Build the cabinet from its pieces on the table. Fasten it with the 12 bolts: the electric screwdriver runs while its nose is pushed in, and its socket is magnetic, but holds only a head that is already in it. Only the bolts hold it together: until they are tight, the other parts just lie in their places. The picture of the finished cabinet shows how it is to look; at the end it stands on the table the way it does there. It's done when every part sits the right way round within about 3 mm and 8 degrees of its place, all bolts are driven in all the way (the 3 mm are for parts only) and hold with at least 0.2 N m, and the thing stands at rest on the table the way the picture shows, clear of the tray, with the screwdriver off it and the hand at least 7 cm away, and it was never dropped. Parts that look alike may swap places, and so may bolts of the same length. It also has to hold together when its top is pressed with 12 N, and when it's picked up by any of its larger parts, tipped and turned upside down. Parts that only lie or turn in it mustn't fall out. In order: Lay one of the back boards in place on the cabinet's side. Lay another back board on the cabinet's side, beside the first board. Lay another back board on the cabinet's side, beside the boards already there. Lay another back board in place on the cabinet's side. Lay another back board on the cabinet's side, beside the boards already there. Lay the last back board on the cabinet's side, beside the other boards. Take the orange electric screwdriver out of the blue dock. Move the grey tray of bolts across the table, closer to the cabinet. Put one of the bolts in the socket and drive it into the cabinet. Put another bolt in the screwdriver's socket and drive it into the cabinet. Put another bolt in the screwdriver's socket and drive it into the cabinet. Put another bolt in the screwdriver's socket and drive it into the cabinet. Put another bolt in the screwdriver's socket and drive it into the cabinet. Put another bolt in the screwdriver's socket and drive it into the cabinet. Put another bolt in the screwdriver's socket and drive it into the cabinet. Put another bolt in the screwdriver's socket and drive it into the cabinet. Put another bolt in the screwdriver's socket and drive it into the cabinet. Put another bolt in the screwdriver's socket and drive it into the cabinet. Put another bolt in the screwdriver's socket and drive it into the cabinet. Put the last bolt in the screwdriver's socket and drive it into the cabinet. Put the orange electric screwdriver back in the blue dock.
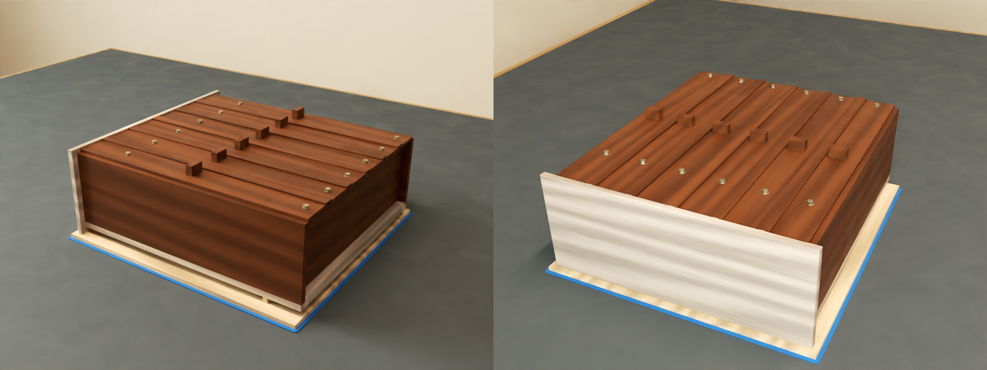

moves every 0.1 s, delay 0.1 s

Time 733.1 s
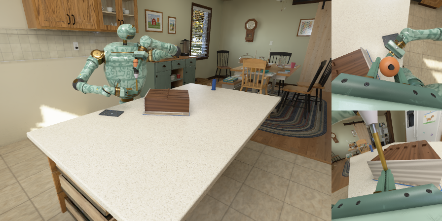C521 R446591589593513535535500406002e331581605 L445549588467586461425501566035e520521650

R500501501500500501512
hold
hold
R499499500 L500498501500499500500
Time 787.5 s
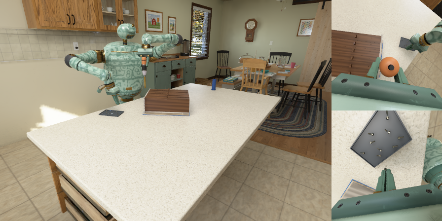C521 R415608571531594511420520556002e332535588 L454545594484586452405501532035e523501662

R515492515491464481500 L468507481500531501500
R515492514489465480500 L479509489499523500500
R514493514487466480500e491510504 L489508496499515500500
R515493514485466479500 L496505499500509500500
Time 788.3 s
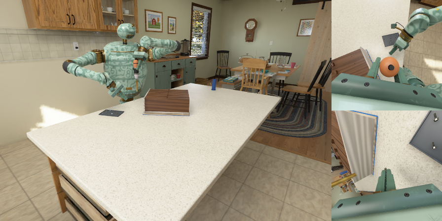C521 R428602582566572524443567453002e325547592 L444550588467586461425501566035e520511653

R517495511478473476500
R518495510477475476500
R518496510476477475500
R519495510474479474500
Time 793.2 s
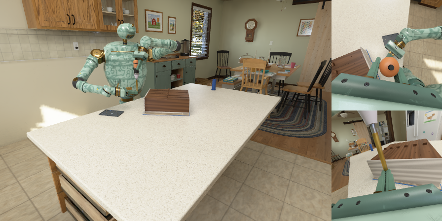C521 R446592590593514535535500406001e332578604 L445549588466586461425501566035e520511654

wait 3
R500501500
R500502500
hold
R499501501
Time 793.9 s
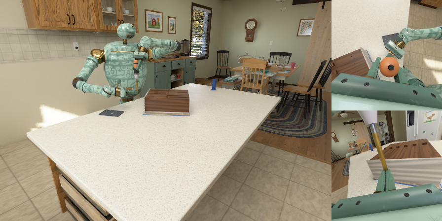C521 R446593589593514535535500406001e332578604 L445550588467586461425501566035e520512654

hold
hold
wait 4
R500501501500500500515
R500501501500500500513
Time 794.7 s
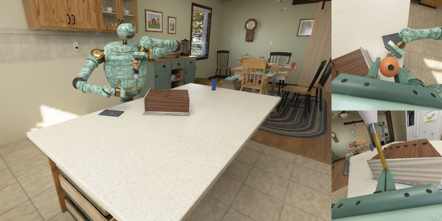C521 R446593590593514535535500406001e332578604 L444550588466586461425501566035e520512654

hold
hold
hold
R498499500 L502495501500498500500
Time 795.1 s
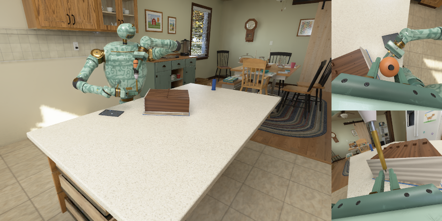C521 R446593590593514535535500406014e332578604 L444550588466586461425500566035e520511654

R494500498499500501500 L506492502499495500500
R488503494494499503500 L516488503499489500500
R481507489487497506500 L526486505498484500500
R474510483479495510500 L537487507498480500500
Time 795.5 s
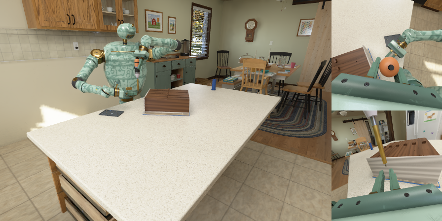C521 R442595588592519535537496407014e329575603 L449546589471585457417501556035e523508659

R469512479473492514503 L546490508498477499500
R466513476469489516500 L551494509498476499500
R465513474467486518497 L554497509498475499500
R465513474468484519500 L554499508498474499500
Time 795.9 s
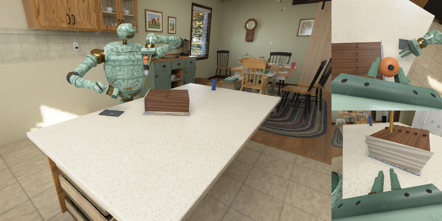C521 R429600578580552532552468421016e324562598 L470543592488584447403503525035e530505671

R464512474469482520500 L554499507498474499500
R462511474472479521500 L554499508499474498500
R461510472474476523500e508467488 L556499509499473498500
R462510473477475523500 L556499507498473498500
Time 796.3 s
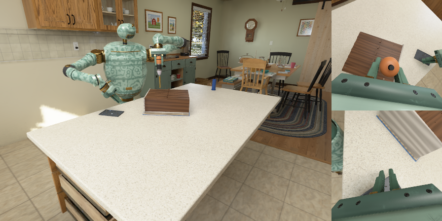C521 R413605567551583521581461457013e324548593 L493543594512582445401505486035e535505681

R463510474479474524500 L556499505498472498500
R468511478482475523500 L556497505499472497500e500494507
R476513483486478521500 L553497505500473497500
R485513490490483517500 L549499505499475497500
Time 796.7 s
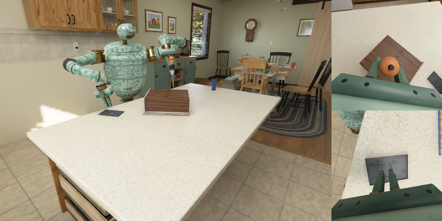C521 R398610556515599507599485499013e331539589 L518543596535581453415507448035e536504685

R493511496494489511500 L544503504499477497500
R498507499497494506500 L533505503500483498500
L519507503500490499500
L509507502500495499500
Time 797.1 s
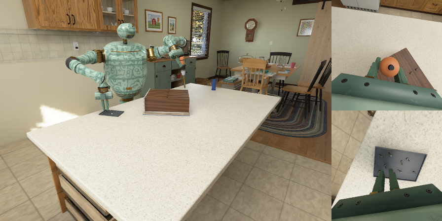C521 R395615554500600500599500514013e335539588 L534545597549579465434508425035e536504684

L503506502
hold
hold
hold
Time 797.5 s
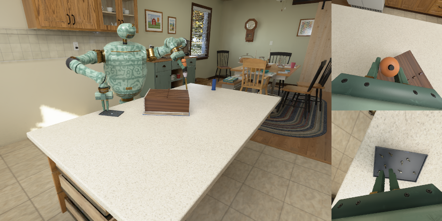C521 R395615554500600500599500514013e335539588 L536548598551579466436508424035e536505684

hold
hold
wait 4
L499499501
L498500501
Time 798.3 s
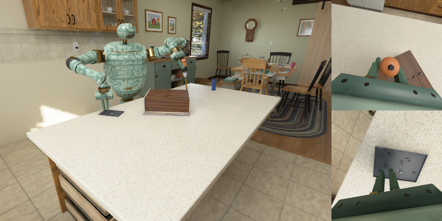C521 R395615554500600500599500514013e335539588 L536548598551579466436508424035e536505684

L498501501
L499502501
L499502501
L499502501
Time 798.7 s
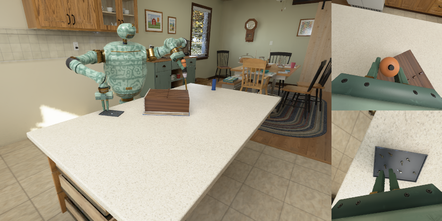C521 R395615554500600500599500514013e335539588 L536549598551579466436508424035e536506683

L499501501
L499500501
L498500501
hold
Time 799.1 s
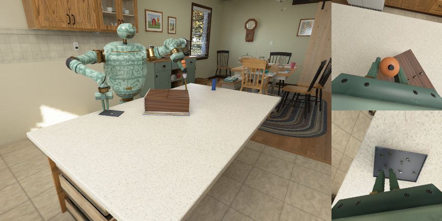C521 R395615554500600500599500514013e335539588 L535550598551579466436509424035e536506683

L499498501500500501500
L501499502500500503500
L504499501500500504500
L506500499500500505500
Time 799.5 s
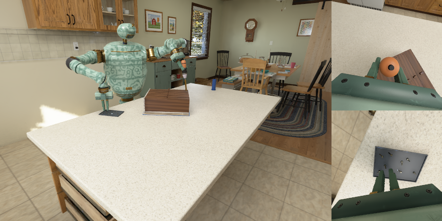C521 R395614554500600500599500514013e335539588 L536550598549580466436507424035e536506684

L508500499500500506500
L508499502500500506500
L507499502500500505500
L507499500500500505500
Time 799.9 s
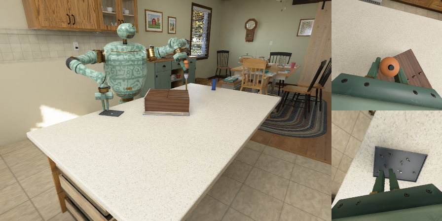C521 R395614554500600500599500514013e335539588 L540551598542584467435502424035e537508686

L505500500
L502500501
hold
hold
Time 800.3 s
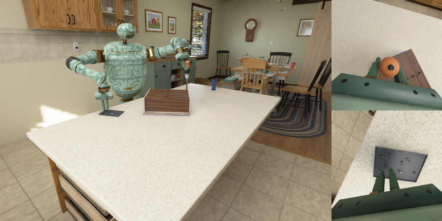C521 R395615554500600500599500514013e335539588 L541551598540586467435501424035e538509686

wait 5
L499500500
L498500501
L499499502
hold
L500500502
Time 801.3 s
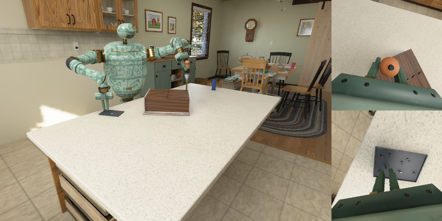C521 R395615554500600500599500514013e335539588 L541551598540585466435500424035e538509686

hold
L499499501
L499499500
L499499498
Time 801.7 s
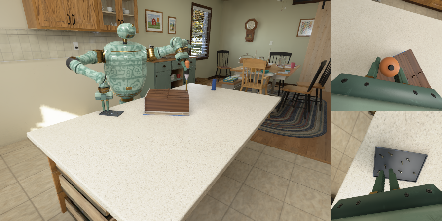C521 R395615554500600500599500514013e335539588 L541551598540585466435500424035e538509686

L499500498
L499499498
L500499499499500501500
hold
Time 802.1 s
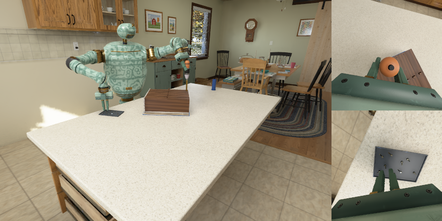C521 R395614554500600500599500514013e335539588 L541551597540586468435502424035e537509685

L500500500
L501500501
hold
hold
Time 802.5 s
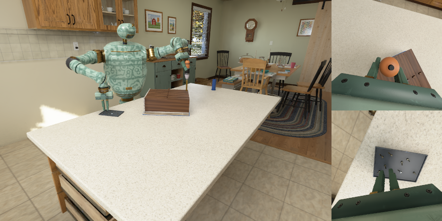C521 R395614554500600500599500514013e335539588 L541551597540586467435501424035e538509686

hold
L500499500
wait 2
L500501501
L500502501
L500503500
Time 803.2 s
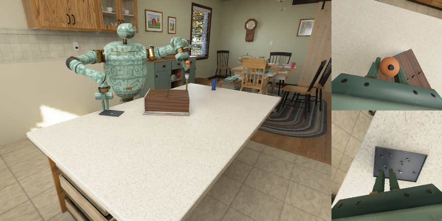C521 R395614554500600500599500514013e335539588 L541551598540586467435501424035e538509686

L500504500
hold
L500503500
L500504500
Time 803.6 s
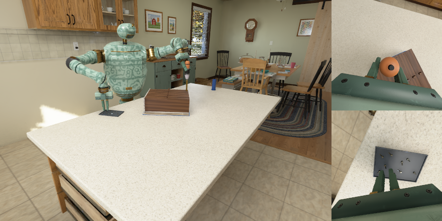C521 R395614554500600500599500514013e335539588 L541552598540585467435501424035e538509686

hold
hold
L501504500
hold
